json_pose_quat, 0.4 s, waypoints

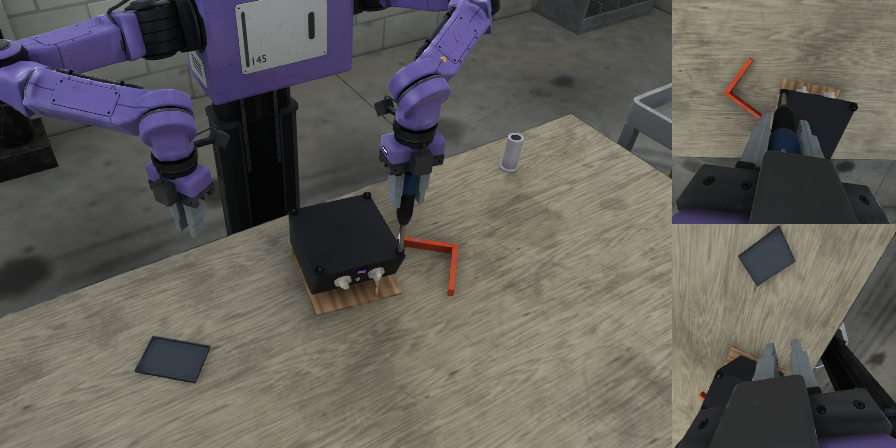R 431 -322 233, 0 1 -100, -86 -52 -1, 20. L 560 28 254, 0 0 -100, -16 -99 0, 34. Base. Camera 1193 -460 919, -64 35 -68, 48 88 1
{"right": {"position": [0.431, -0.322, 0.233], "rotation": [0.004, -0.871, 0.491, 0.002], "gripper": 0.020}, "left": {"position": [0.560, 0.028, 0.254], "rotation": [0.001, 0.997, -0.079, 0.000], "gripper": 0.034}, "base": [0.000, 0.000, 0.000]}

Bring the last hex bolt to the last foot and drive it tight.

{"right": {"position": [0.431, -0.322, 0.232], "rotation": [0.008, -0.869, 0.494, 0.009]}, "left": {"position": [0.561, 0.028, 0.249], "rotation": [-0.002, 0.997, -0.080, -0.002], "gripper": 0.000}, "base": [0.000, 0.000, 0.001]}
